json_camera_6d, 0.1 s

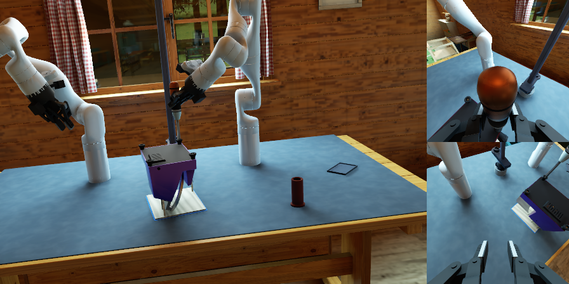R -489 -61 1352, 38 72 59, 88 -7 -48, 33. L -131 -144 1489, -60 44 66, 63 -25 74, 35. Camera 599, -8 -96 -27
{"right": {"position": [-0.489, -0.061, 1.352], "rotation": [0.303, -0.695, 0.652, 0.876, -0.067, -0.477], "gripper": 0.033}, "left": {"position": [-0.131, -0.144, 1.489], "rotation": [-0.487, -0.864, 0.129, 0.631, -0.246, 0.736], "gripper": 0.035}}

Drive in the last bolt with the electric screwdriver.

{"right": {"position": [-0.489, -0.061, 1.352], "rotation": [0.303, -0.695, 0.652, 0.876, -0.066, -0.477], "gripper": 0.033}, "left": {"position": [-0.130, -0.138, 1.490], "rotation": [-0.492, -0.861, 0.129, 0.631, -0.250, 0.734], "gripper": 0.001}}
